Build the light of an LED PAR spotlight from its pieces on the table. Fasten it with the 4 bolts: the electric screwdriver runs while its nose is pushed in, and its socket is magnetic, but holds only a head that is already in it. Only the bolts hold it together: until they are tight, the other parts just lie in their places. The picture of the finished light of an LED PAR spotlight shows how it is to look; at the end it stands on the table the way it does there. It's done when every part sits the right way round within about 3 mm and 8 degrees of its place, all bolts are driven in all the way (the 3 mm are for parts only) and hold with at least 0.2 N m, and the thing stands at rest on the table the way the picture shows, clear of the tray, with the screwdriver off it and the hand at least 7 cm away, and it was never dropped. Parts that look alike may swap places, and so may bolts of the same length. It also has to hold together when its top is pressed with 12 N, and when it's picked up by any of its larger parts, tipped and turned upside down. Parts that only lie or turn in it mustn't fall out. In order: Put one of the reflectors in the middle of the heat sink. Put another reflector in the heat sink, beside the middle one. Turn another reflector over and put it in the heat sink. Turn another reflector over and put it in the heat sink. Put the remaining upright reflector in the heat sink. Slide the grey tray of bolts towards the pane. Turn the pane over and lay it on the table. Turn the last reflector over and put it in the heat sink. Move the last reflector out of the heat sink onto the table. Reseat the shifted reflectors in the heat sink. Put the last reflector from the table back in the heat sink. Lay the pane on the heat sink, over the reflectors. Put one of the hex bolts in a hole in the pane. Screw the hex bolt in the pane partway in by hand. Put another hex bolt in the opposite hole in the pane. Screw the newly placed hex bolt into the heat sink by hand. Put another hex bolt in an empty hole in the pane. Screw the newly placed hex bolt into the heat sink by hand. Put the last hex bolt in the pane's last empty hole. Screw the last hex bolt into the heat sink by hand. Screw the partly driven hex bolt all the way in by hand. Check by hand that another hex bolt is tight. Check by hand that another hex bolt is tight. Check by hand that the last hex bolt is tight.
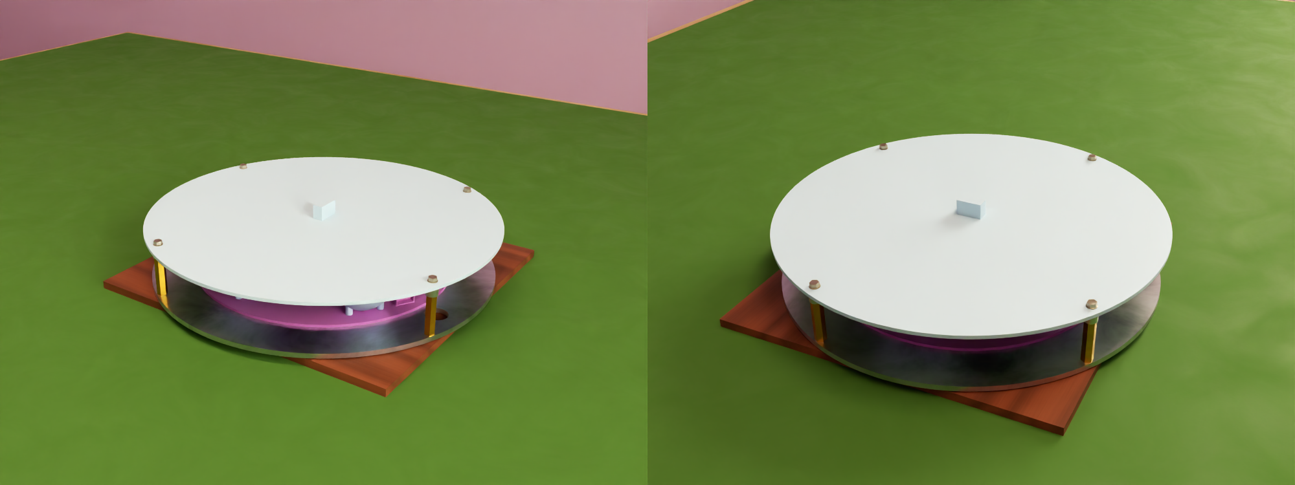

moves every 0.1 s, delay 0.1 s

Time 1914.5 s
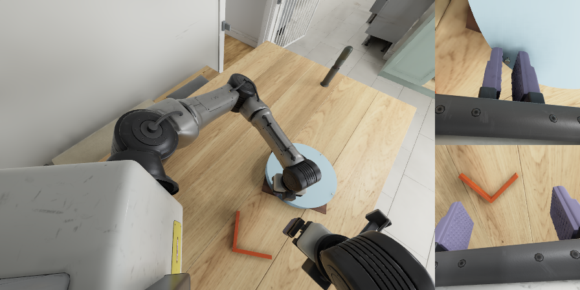C560 R550605246513598512570500428094e568577164 L559658290500600501598500483009e518602359

hold
hold
L500501501500512500500
L500501501500533500500
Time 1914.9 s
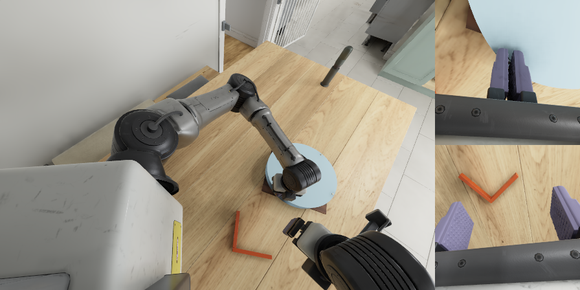C560 R550605246513598512570500428094e568577164 L559658290500600501598500482004e518602359

L500502501500550500500
L500502501500556500500e505489501
L501502501500556500500
L501502501500557500500
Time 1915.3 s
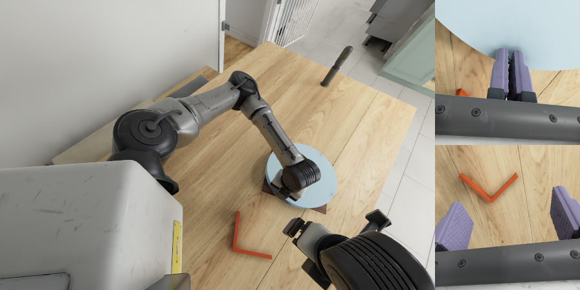C560 R550605246513598512570500428094e568577164 L560658289501600500564499423004e520598360

L501502500501557500500
L501501500501556500500e506490500
L501501500500557500500
L501501500500557500500
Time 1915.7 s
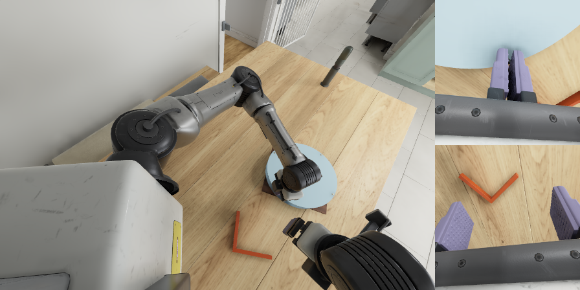C560 R550605246513598512570500428094e568577164 L559657289501600500490500401004e522594360

L501501499500557499500e505490500
L501501499500557499500
L501501499499557500500
L501501498500557500500
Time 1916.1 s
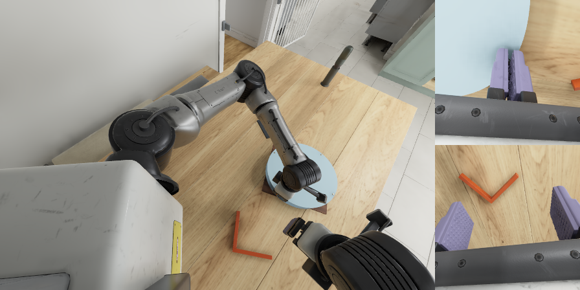C560 R550604246513598512570500428094e568577164 L559657289501600499421500439004e523590360

L501501498500557500500e505490498
L500501498500557500500
L500501498499556500500
L500501498499557500500
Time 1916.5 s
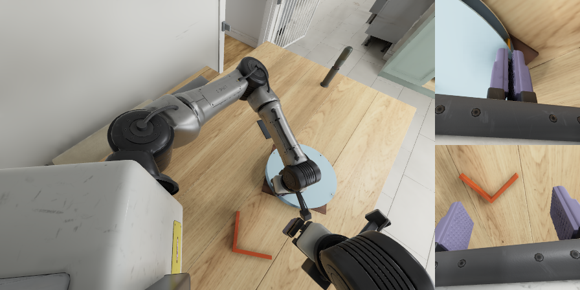C560 R550605246513598512570500428094e568577164 L559658289500600499401500515004e525588360

L500501498499557500500e506490498
L499501498500557500500
L499501498500557500500
L499501499500557500500
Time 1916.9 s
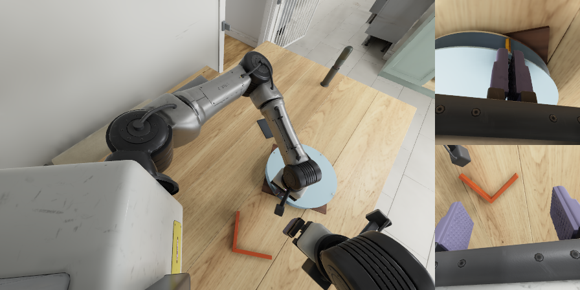C560 R550605246513598512570500428094e568577164 L559657289499600499442500582004e527583359

L499501499500556501500
L499501499500556501500e505490497
L498501499500556501500
L498501500500556500500
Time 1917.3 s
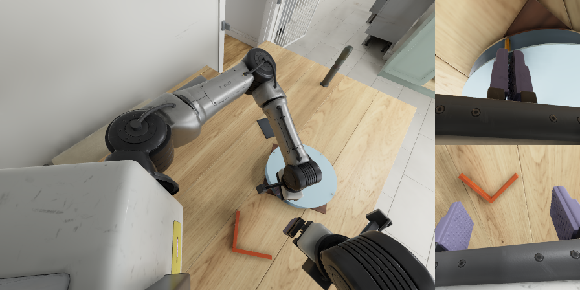C560 R550605246513598512570500428094e568577164 L559658290499600500519501598004e529580358

L498501500500544500515
L499501500500523501511
hold
hold
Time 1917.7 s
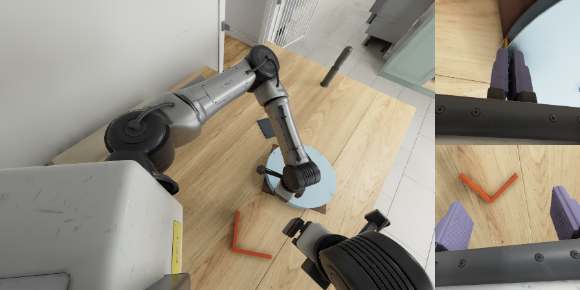C560 R550605246513598512570500428094e568577164 L559658290499600500564501577011e529579358

hold
hold
L500500500500489500500
L500499500500471500500e499502501
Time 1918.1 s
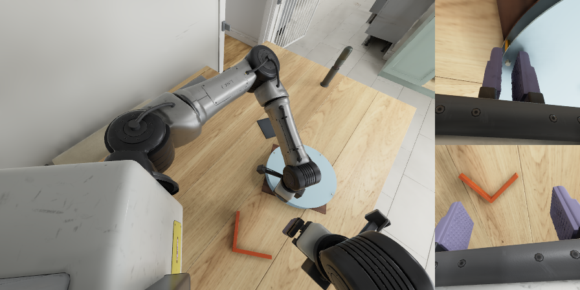C560 R550605246513598512570500428094e568577164 L559658290498600500563501578015e529579358

L500499501500457500500
L500500500500452500500
L500500500500452500500
L500500500500452500500
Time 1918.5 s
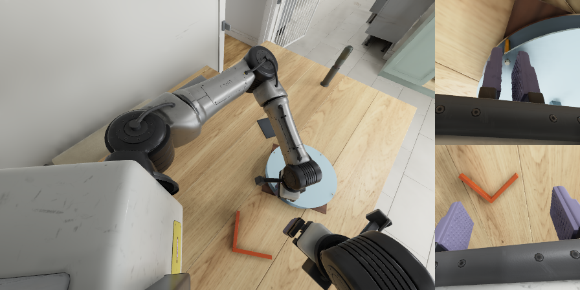C560 R550605246513598512570500428094e568577164 L559658289498600499508501600015e528581359

L500500500500451500500e497506502
L500500500500451500500
L500500500501452500500
L500500500500451500500
